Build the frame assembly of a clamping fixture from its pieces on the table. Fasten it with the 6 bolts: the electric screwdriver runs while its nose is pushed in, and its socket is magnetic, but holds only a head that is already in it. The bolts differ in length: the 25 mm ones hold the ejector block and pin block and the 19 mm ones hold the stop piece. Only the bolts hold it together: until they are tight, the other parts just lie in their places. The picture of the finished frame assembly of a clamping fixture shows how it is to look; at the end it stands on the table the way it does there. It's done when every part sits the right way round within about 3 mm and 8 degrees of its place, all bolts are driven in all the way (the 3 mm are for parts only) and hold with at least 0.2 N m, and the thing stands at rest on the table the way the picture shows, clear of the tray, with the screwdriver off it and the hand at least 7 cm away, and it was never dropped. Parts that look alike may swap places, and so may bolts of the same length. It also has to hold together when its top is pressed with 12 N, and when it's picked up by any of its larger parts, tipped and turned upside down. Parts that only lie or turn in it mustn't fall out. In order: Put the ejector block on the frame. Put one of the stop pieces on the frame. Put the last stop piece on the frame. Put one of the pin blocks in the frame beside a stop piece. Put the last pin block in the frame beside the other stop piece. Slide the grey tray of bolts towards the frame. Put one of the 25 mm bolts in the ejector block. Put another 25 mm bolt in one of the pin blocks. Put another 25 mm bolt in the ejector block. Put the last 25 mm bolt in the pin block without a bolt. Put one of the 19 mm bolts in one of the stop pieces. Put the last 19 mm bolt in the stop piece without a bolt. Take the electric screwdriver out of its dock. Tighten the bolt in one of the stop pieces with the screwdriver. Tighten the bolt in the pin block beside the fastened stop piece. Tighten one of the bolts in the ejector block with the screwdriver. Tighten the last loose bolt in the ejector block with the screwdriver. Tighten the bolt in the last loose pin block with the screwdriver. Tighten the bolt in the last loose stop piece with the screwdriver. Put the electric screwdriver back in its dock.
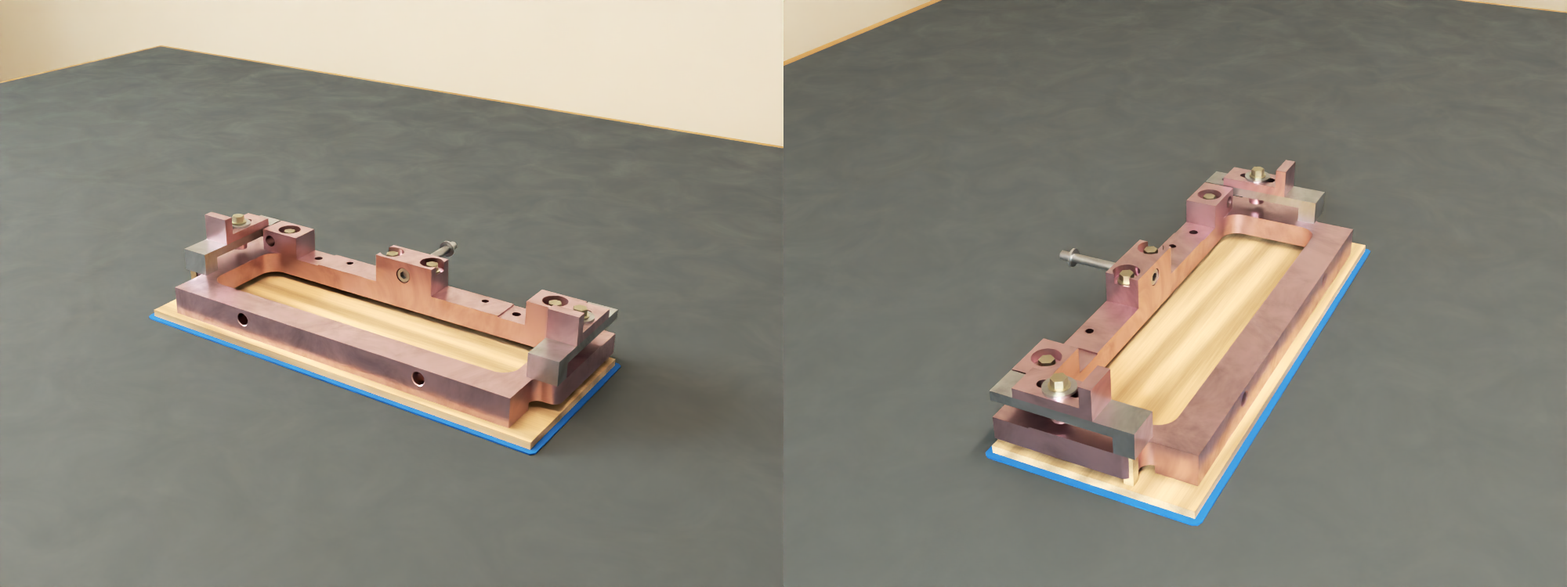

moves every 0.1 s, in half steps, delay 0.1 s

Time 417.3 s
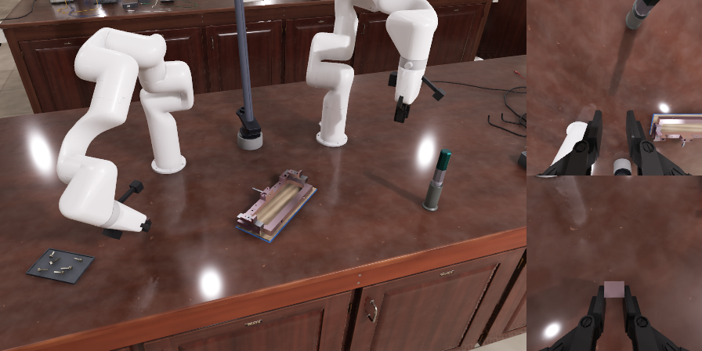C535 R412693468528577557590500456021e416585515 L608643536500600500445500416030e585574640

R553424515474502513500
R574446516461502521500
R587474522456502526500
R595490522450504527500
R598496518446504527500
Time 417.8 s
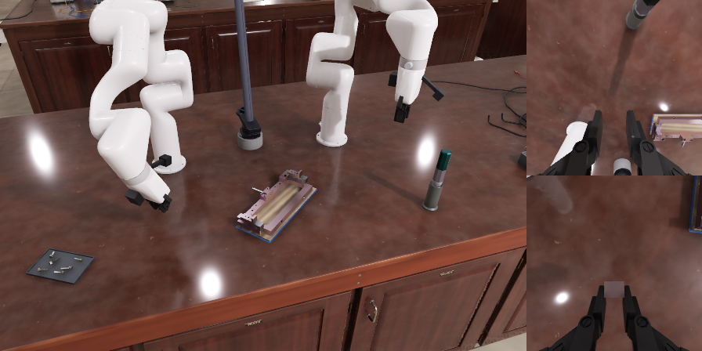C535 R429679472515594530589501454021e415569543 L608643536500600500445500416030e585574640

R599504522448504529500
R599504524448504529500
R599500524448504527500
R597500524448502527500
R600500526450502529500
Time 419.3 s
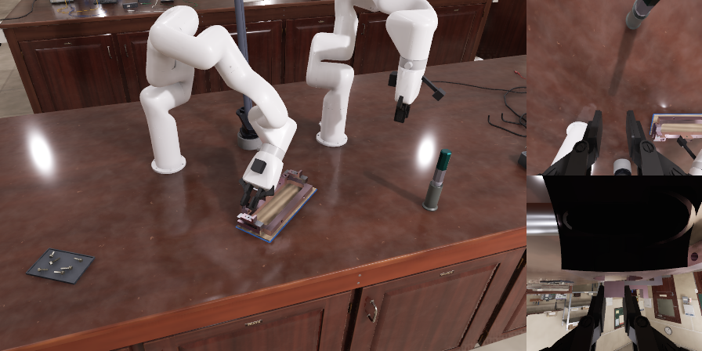C535 R488693487459563435584499446021e441576542 L608643536500600500445500416030e585574640

hold
hold
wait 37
R498500498
R497500492
R497502492502500498500
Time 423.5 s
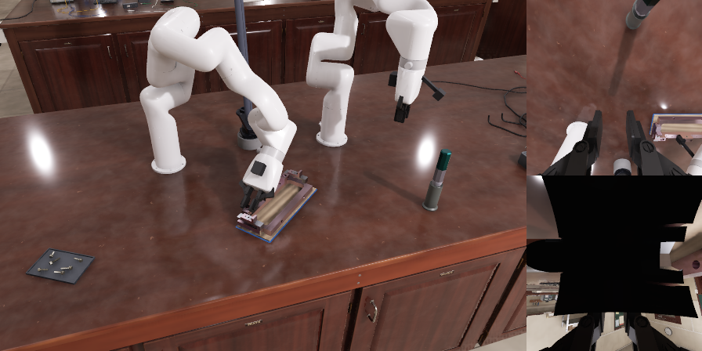C535 R488694487459564435584500446021e442577542 L608643536500600500445500416030e585574640

R497506494
R500506500
R500508500
R502506500
R500508500
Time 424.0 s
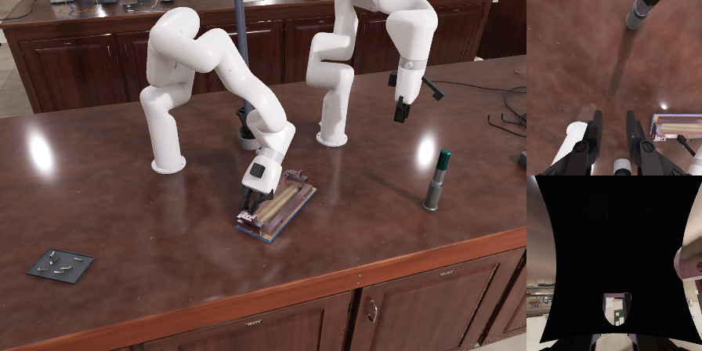C535 R487695485459565435584499446021e442577541 L608643536500600500445500416030e585574640

hold
hold
R500508500
hold
hold
hold
hold
hold
hold
hold
hold
hold
R500506500500500500500
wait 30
R500504500
R500502500
R498502502
hold
R498504502
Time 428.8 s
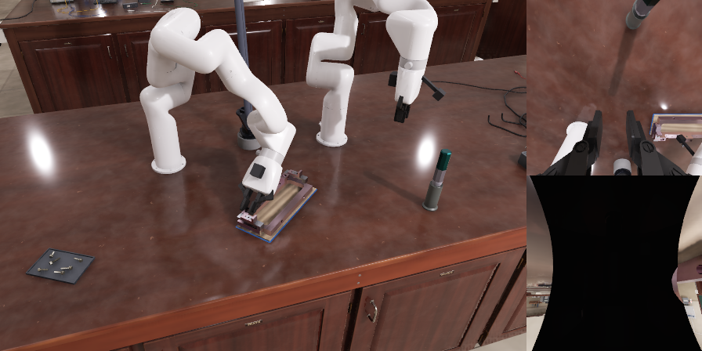C535 R487696486459564435584499446021e442577541 L608643536500600500445500416030e585574640

R498504502
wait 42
R498504502500500500515
R498504502500500500510
hold
hold
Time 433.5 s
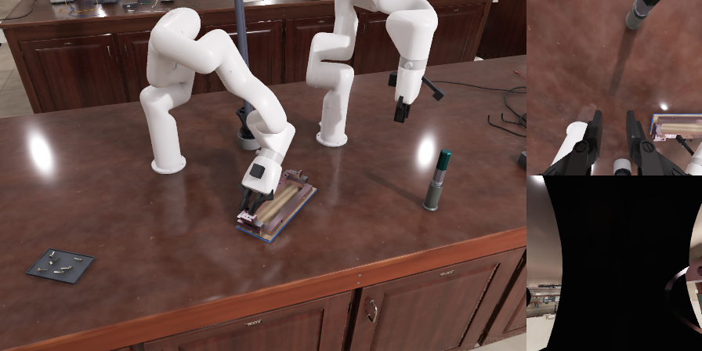C535 R487696486459564435584499446027e442577541 L608643536500600500445500416030e585574640

hold
hold
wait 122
R500494500
R500482500
R496462499502502500500
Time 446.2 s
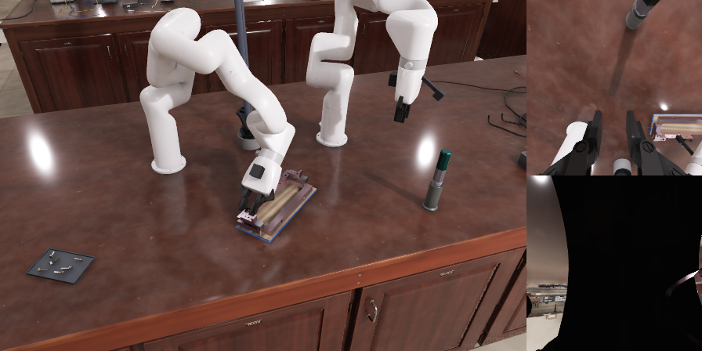C535 R487696486459564435584499446032e442577541 L608643536500600500445500416030e585574640

R483438497504504499500
R460436491506510497478
R432456481511520492500
R406482473516528489500
R395492467516532485500
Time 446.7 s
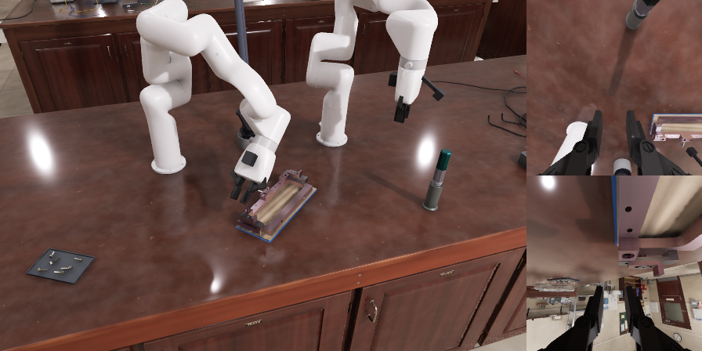C535 R479683484457568441580499440023e431571549 L608643536500600500445500416030e585574640

R396500471516530485500
R393502469516530485500
R395502469513530484500
R397502469513530482500
R402504472511528482500
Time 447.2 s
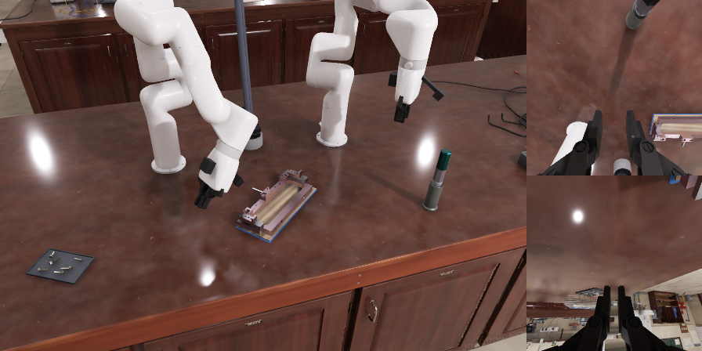C535 R451683476453581464560499420009e419567555 L608643536500600500445500416030e585574640

R400504472511530482500
R396502473511530482500
R400500474509528480500
R394500473507530481500
R396500471505530481500
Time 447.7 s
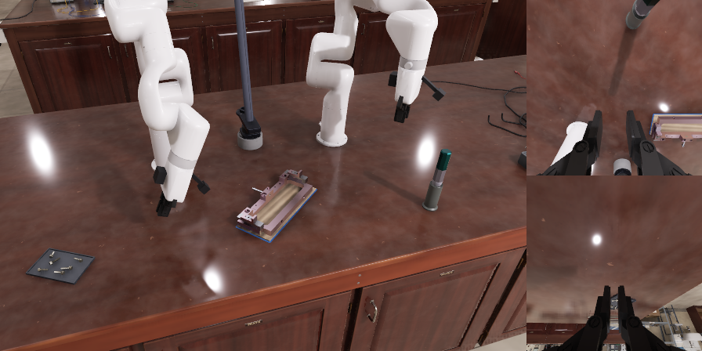C535 R425683469461591484537500407009e413567557 L608643536500600500445500416030e585574640

R395498467505530479500
R400498470505530479500
R402498472503528479500
R398498473501530480500
R402498474501528480500
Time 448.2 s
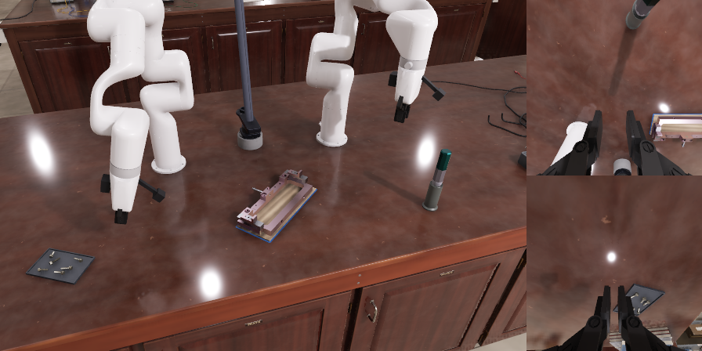C535 R398683461477597497510500400009e410567552 L608643536500600500445500416030e585574640

R398500473501530480500
R398506475499528480500
R404514474497526480500
R417530476495524485500
R450554482498516490500
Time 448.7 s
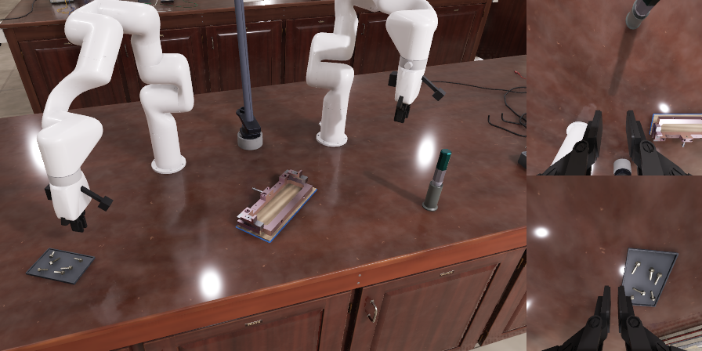C535 R371684454495600501484500401009e406571539 L608643536500600500445500416030e585574640

R478564490
R495550495498502498500
R500528498
R504514501
hold
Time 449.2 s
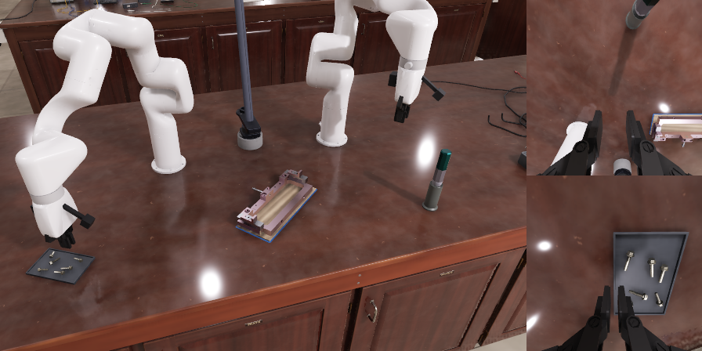C535 R364696451501600500476500403009e404576528 L608643536500600500445500416030e585574640

hold
hold
hold
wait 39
R500504500
R500514498
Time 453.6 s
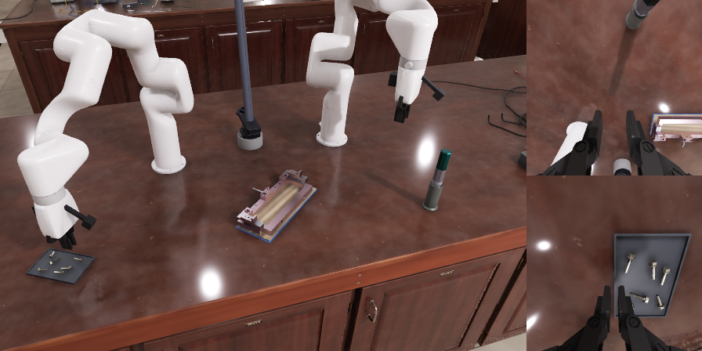C535 R364697451500600499476499403009e404576528 L608643536500600500445500416030e585574640

R500522498
R500524500
R498522500
R500520500
R500514500
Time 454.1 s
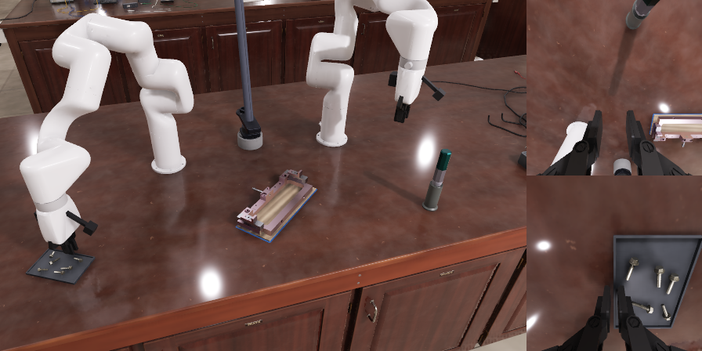C535 R364702451500600500476500403009e403578525 L608643536500600500445500416030e585574640

R500506498
hold
R500500500
R500500500500500500491
hold
hold
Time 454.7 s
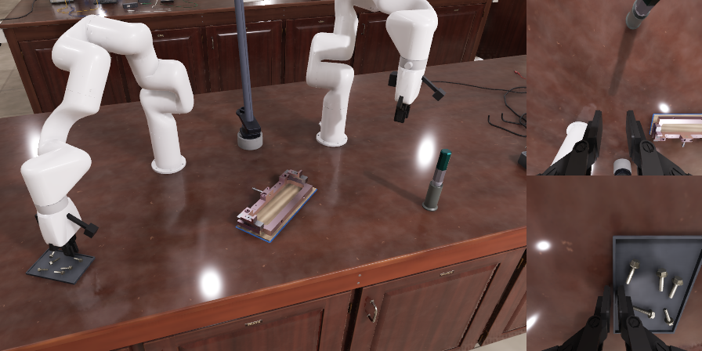C535 R364704451500600499476499403009e403578524 L608643536500600500445500416030e585574640

hold
hold
hold
hold
hold
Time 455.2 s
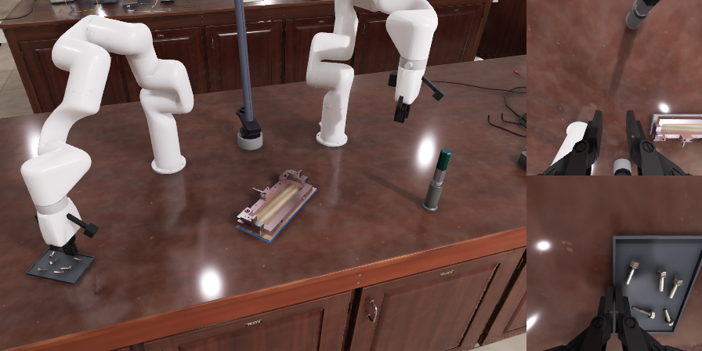C535 R364704451500600499476500403003e403578524 L608643536500600500445500416030e585574640

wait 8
R500500502
R502500502
R505500505
R510500510
R515500516
R517500519
R522500523
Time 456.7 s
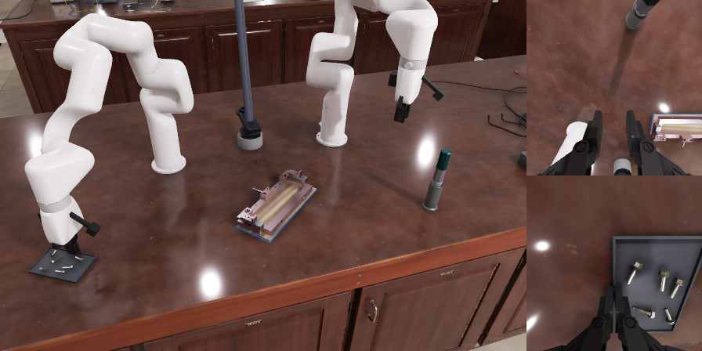C535 R365704452499600498475498403003e404578525 L608643536500600500445500416030e585574640

R524500524
R527500528
R529500530
R529502530
R530502531
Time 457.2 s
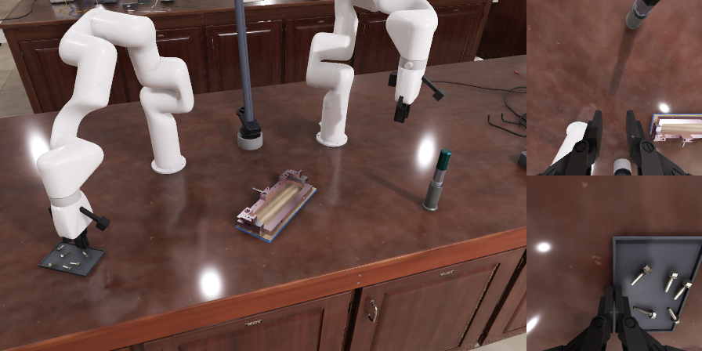C535 R370703458499600498475498403002e405575529 L608643536500600500445500416030e585574640

R532502533
R532502533
R532502533
R529510528
R520500521
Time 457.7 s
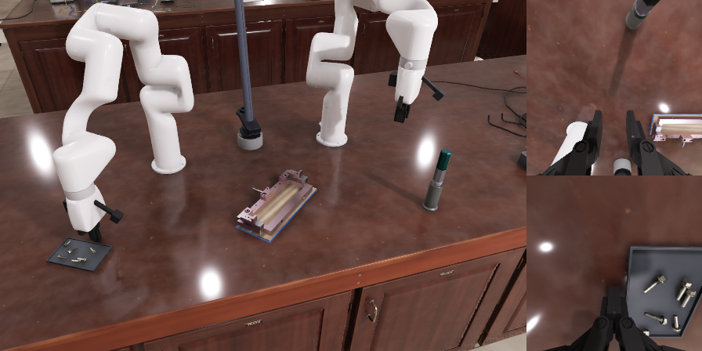C535 R377704466500600500476500403000e407572535 L608643536500600500445500416030e585574640

R493500495
R486502488
hold
hold
hold
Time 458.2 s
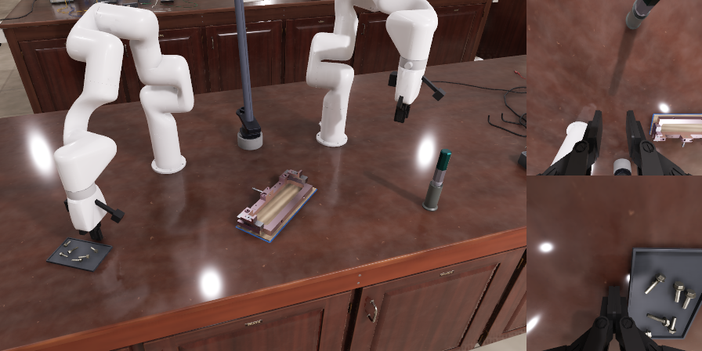C535 R377704466500600499476500403000e407572535 L608643536500600500445500416030e585574640

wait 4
R500500500500500500514
R500500500500500500510
hold
hold
hold
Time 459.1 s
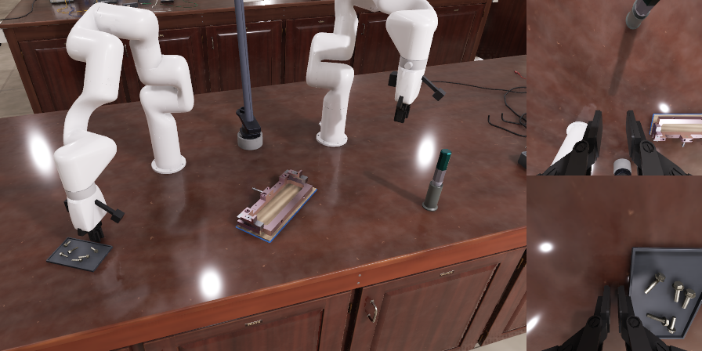C535 R377704465500600499476500403010e407572535 L608643536500600500445500416030e585574640

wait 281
R500498500
R500492500
R498482500
R495466497
R489456494
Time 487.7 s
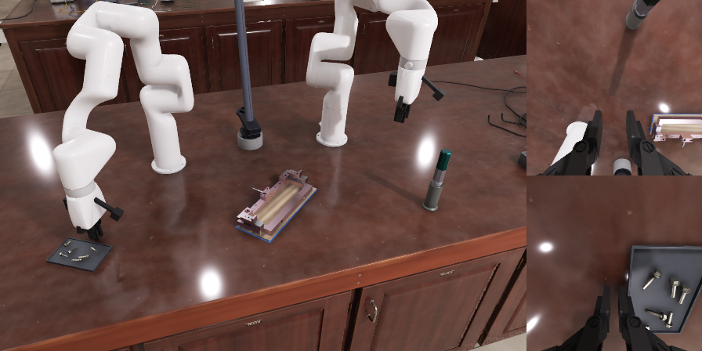C535 R377701466500600499476499403010e407571537 L608643536500600500445500416030e585574640

R479462483502502500500
R468480481
R478502488
R489512494
R502510498500500502500
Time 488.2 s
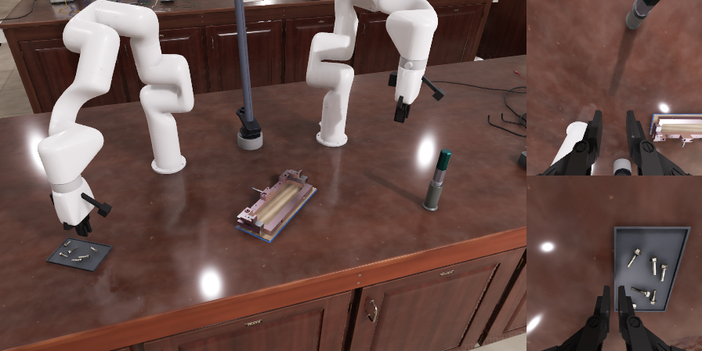C535 R371696462501600500475501403010e406571538 L608643536500600500445500416030e585574640

hold
R500500500
hold
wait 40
R500502500
R500510500498500498500
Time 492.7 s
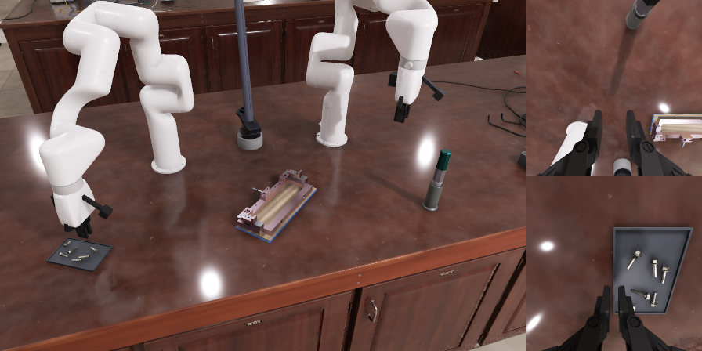C535 R371696462500600500475500403010e406571537 L608643536500600500445500416030e585574640

R498520500
R498526500
R500526498
R500522500
R500516500
